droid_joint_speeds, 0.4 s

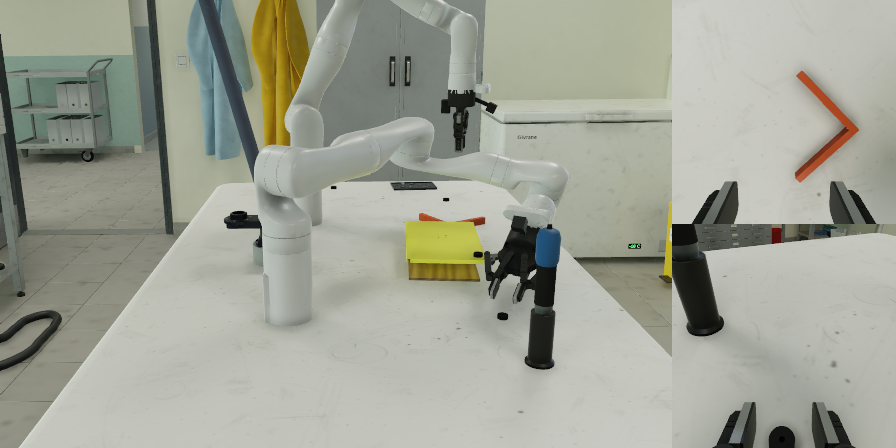R joints 53 90 76 72 -26 93 -105, 476 -329 812, -44 -76 -48, -88 48 4, 37. L joints -19 23 -23 96 10 62 7, 490 345 981, 0 0 -100, -26 -97 0, 58. Camera 166 -1569 1303, -1 96 -28, 100 1 -1

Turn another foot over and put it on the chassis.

[-0.01, 0.03, 0.02, -0.02, -0.01, 0.02, -0.08, 0.57, 0.00, 0.00, 0.00, 0.00, 0.00, 0.00, 0.00, 0.32]
